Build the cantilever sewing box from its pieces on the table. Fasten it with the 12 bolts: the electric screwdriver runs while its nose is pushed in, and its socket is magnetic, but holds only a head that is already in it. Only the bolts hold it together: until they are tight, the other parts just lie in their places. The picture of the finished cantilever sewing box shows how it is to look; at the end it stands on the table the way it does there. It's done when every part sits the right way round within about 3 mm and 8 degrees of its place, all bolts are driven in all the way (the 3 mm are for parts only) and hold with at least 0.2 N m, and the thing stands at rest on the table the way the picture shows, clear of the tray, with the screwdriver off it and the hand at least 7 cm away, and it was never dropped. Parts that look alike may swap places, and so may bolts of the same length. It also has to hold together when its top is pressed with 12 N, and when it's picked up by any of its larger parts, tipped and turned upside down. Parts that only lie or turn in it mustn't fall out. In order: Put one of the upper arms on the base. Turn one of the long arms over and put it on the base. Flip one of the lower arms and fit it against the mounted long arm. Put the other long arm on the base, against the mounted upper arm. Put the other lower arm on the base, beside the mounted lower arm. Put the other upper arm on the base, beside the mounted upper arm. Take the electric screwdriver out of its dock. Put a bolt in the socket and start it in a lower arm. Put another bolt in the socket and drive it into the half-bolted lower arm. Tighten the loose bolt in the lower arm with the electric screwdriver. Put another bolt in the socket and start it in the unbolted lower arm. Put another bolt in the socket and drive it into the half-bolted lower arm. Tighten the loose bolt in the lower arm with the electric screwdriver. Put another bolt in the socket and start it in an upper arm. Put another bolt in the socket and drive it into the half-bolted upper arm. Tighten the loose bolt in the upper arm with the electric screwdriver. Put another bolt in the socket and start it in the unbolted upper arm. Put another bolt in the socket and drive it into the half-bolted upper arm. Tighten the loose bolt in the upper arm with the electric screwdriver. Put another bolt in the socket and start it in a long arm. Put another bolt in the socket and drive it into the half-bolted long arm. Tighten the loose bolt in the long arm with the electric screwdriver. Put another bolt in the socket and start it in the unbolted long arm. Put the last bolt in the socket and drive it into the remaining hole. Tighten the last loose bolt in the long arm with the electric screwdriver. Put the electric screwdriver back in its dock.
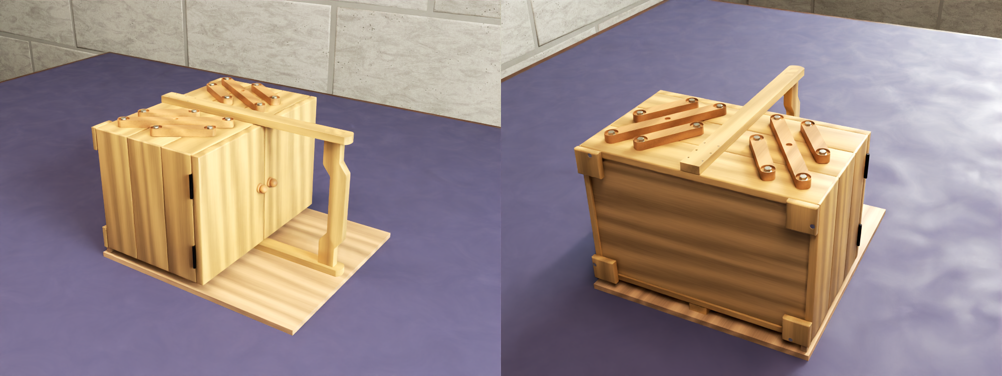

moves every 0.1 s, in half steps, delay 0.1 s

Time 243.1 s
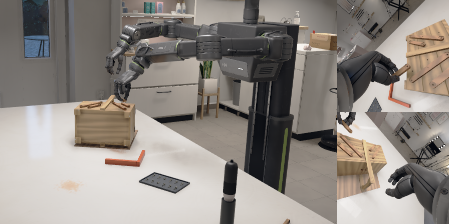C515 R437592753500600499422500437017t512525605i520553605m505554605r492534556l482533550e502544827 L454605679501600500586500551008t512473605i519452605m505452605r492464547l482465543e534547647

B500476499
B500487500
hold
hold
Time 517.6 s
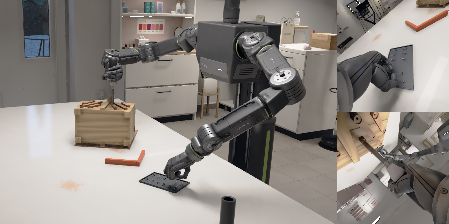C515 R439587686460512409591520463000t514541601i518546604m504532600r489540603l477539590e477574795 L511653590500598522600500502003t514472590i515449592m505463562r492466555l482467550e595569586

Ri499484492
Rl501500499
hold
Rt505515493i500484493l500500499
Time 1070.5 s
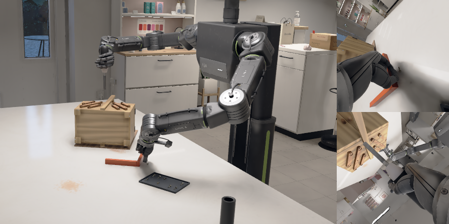C515 R425578713447517417584522451000t514541601i518546604m504529599r489539603l477539591e484560809 L481657636474596503494501400000t518463590i516458591m505462553r492464547l482465543e558590601

L503508500
L503510500
L503510500
Rl499499500 L503508500
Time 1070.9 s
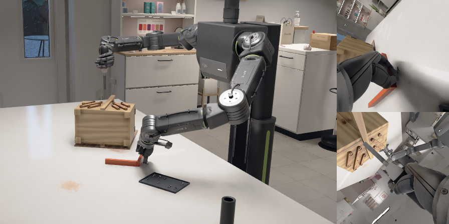C515 R425578713447517417584522451000t514541601i518546604m504529599r489539603l477539591e484560809 L481658636474596503494501400000t518463590i516458591m505462553r492464547l482465543e557591602

hold
L503502500
L503502500
L503502500
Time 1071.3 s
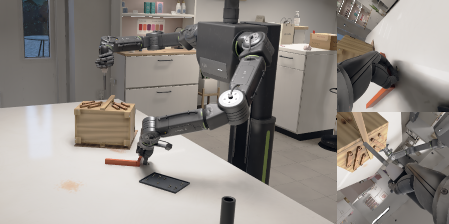C515 R425578713447517417584522451000t514541601i518546604m504529599r489539603l477540591e484560809 L481659636474596503494501400000t518463590i516458591m505462553r492464547l482465543e557591602

Rl500498499 L503502500
L503502497
L503504500
L503498500
Rl499499500
hold
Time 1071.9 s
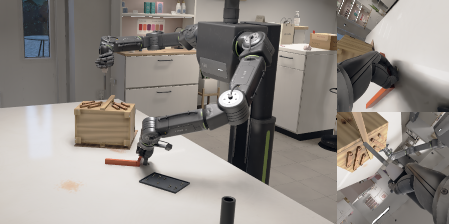C515 R425578713447517417584522451000t514541601i518546604m504529599r489539603l477539590e484560809 L482660636474596503494501400000t518463590i516458591m505462553r492464547l482465543e557591602

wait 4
L504498499
L506498497
L509498497
L513498499
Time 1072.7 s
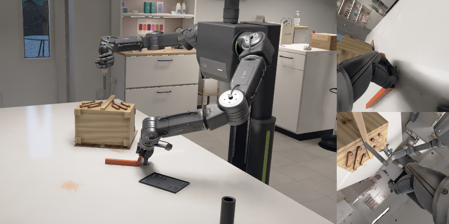C515 R425578713447517417584522451000t514541601i518546604m504529599r489539603l477539591e484560809 L482659636474596502494501400000t518463590i516458591m505462553r492464547l482465543e558591602

L517498500
L518498499
L520498498
L520498498
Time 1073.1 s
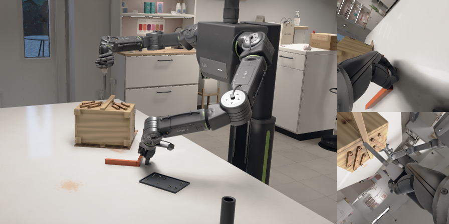C515 R425578713447517417584522451000t514541601i518546604m504529599r489539603l477539591e484560809 L484659636474596502494501400000t518463590i516458591m505462553r492464547l482465543e560591601

L520498498
L520498498
L520498498
L518498499
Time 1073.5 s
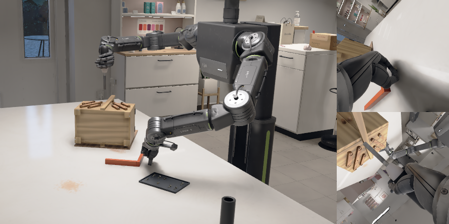C515 R425578713447517417584522451000t514541601i518546604m504529599r489539603l477539591e484560809 L487659635474596502494501400000t518463590i516458591m505462553r492464547l482465543e563591600

L518500499
L520500498
L520500498
L520500498
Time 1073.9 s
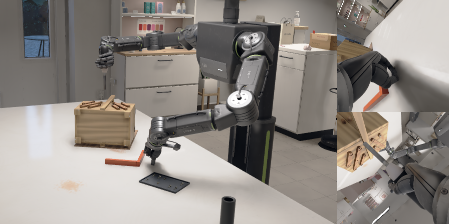C515 R425578713447517417584522451000t514541601i518546604m504529599r489539603l477539591e484560809 L490659635474596502494501400000t518463590i516458591m505462553r492464547l482465543e565591599

L520500498
L520500498
L517500498
Rl500498499 L513496499
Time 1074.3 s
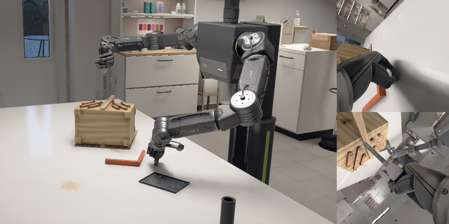C515 R425578713447517417584522451000t514541601i518546604m504529599r489539603l477539591e484560809 L492659635474596502494501400000t518463590i516458591m505462553r492464547l482465543e568590598

L507488499
L501480499
L497470500
Rl499499500 L494466500
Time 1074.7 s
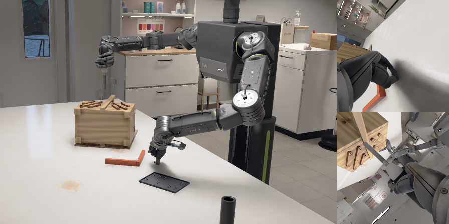C515 R425578713447517417584522451000t514541601i518546604m504529599r489539603l478539590e484560809 L493657635474596502494501400000t518463590i516458591m505462553r492464547l482465543e568589597

L494466500
Rm500498499 L497472500
L500482500
hold
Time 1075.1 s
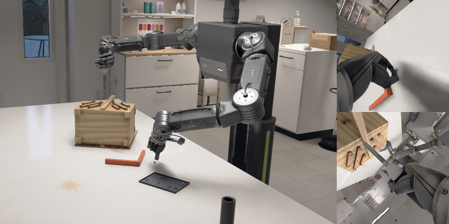C515 R425578713447517417584522451000t514541601i518546604m504529599r489539603l477539590e484560809 L492652635474596502494501400000t518463590i516458591m505462553r492464547l482465543e568588596

hold
Rm500499499
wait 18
Rl499499500
hold
hold
hold
hold
Rl500498499
hold
hold
Rl499499500
hold
hold
hold
hold
hold
hold
hold
hold
hold
hold
hold
hold
hold
Rt505515493
hold
Rl500498499
Rt505516492
hold
hold
Rl499499500
hold
hold
hold
hold
hold
hold
hold
hold
hold
hold
L501500501500502500500t499487491i503512492m500499499r500499499l500499499
L501500501499506499500t499484489i503514490
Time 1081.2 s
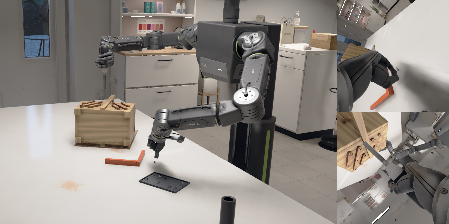C515 R425578713447517417584522451000t514541601i518546604m504529598r489539603l477539590e484560809 L492652635474596503494501400000t518463590i516458591m505462552r492464547l482465543e568588596

L500502503497510494500t500486490i503513491m500500501r499500500l500500501
L498502507496516490500t498493495i501506496m500501504r500502502
Rt506516492 L498504510495524486500t497503499i500497500m500503506r500503505l501502503
L498506513493530481500t496507500i499494501m500500507r500502508l500502504
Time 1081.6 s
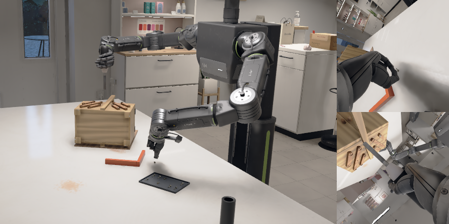C515 R425578713447517417584522451000t514541601i518546604m504529598r489539603l477539590e484560809 L492653636479598503486500401000t518464590i518457591m505463556r492466549l482465544e564588597

L497508514494532479500m500500505l500501503e431490524
L498508516494534479500t498505501i498495501m500499505r500499503e424484525
L497508514494532479500t500504500i499496500m500500503r500500501l500500501e424478525
L498506513493530481500r500500501l500500501e429476526
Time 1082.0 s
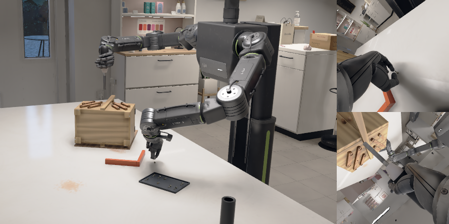C515 R425578713447517417584522451000t514541601i518546604m504529598r489539603l477539590e484560809 L491654638491600502468499405001t515471591i515450592m505463562r492466555l482467547e553586601

L498504510495526483500t500502500l500500501
Rl499499500 L501502507496520487500l501500501e453482520
L501502504l501501502
Ll500500501
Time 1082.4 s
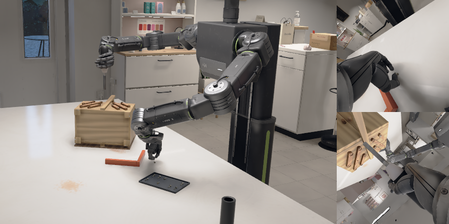C515 R425578713447517417584522451000t514541601i518546604m504529598r489539603l477540591e484560809 L491655640499600501456500410004t515473591i515449592m505463563r491466556l482467549e545583604

Rl499498499 Ll500500501
Ll500500501
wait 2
Rl499499500
Rm500499500 L503500500
L503502500e491492503
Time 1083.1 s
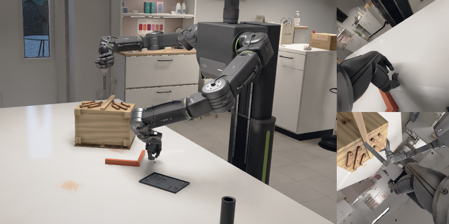C515 R425578713447517417584522451000t514541601i518546604m504530599r489539603l477540591e484560809 L491655640499600500456500410004t515473591i515449592m505463563r491466556l482467550e544583604

L503506500
L503510500e487490504
L503512500
L504512499
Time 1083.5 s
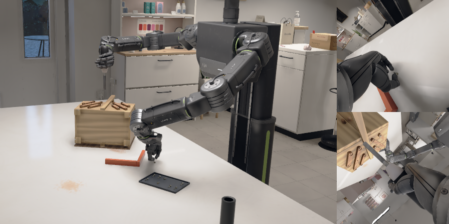C515 R425578713447517417584522451000t514541601i518546604m504530599r489539603l477540591e484560809 L491657640500600501456500410004t515473591i515449592m505463563r491466556l482467550e543581605

L504510499e489494505
L504508499
L504506499500496500500
L507504502500488500500
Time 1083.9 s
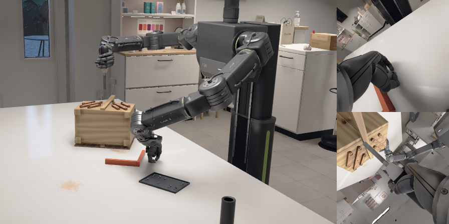C515 R425578713447517417584522451000t514541601i518546604m504530599r489539603l477540591e484560809 L491658640500600500456500410004t515473591i515449592m505463563r491466556l482467550e542581605

L510502502500478500500e515496486
L513500505500470500500
L514500506500466500500
L514500506500464500500
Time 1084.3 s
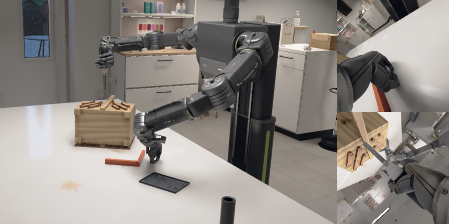C515 R425578713447517417584522451000t514541601i518546604m504530599r489539603l477540591e484560809 L493659640500600500470500405004t515473591i515449592m505463563r491466556l482467550e545580602

Rm500498498l500498499 L513500507501462501500
L513500507501458501500
L511500509501456501500
Rm500499500 L511498512500456500500
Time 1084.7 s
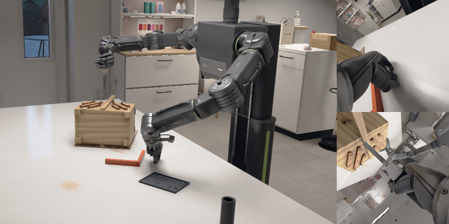C515 R425578713447517417584522451000t514541601i518546604m504529598r489539603l477539590e484560809 L494659642500600500492500400004t515473591i515449592m505463563r491466556l482467550e551580599

Rl499499500 L510498513500454500500
L508498512501454501500
L507498513501452501500
L505500511501454501500
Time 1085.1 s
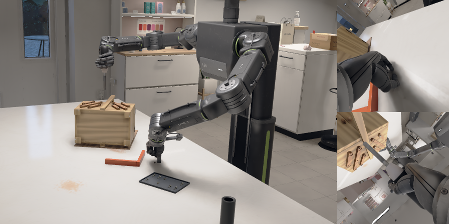C515 R425578713447517417584522451000t514541601i518546604m504530599r489539603l477539590e484560809 L495659644500600500518500402004t515473591i515449592m505463563r491466556l482467550e557580596

L504500513500452500500
L501498513500454500500
L500498511500452500500
Rm500498498 L500498511501452501500
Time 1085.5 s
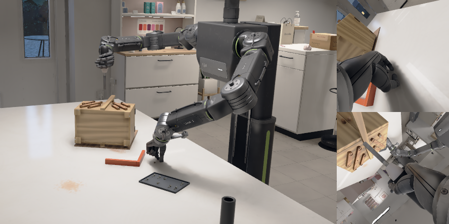C515 R425578713447517417584522451000t514541601i518546604m504530599r489539603l477539590e484560809 L495659646500600499544499410004t515473591i515449592m505463563r491466556l482467550e560579594

L498498513501452501500
L498498513501454501500
Rm500499500 L495498513501454501500
L494498511501454501500
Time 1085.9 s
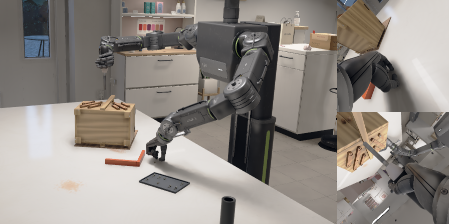C515 R425578713447517417584522451000t514541601i518546604m504529598r489539603l477539590e484560809 L494659648500600499566499425004t515473591i515449592m505463563r491466556l482467550e562579593

L493498510501456501500
L496498507500460500500
L496496504499470501500
L500492503499482501500
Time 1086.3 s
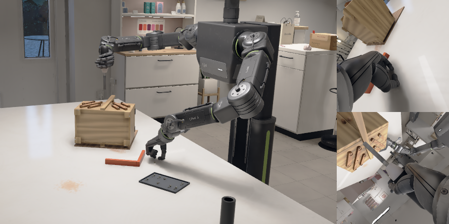C515 R425578713447517417584522451000t514541601i518546604m504530599r489539603l477539590e484560809 L493659649500600499581499442004t515473591i515449592m505463563r491466556l482467550e566584595

L500488500
L503486500501496501500
Rm501498498 L503486500e497490494
hold
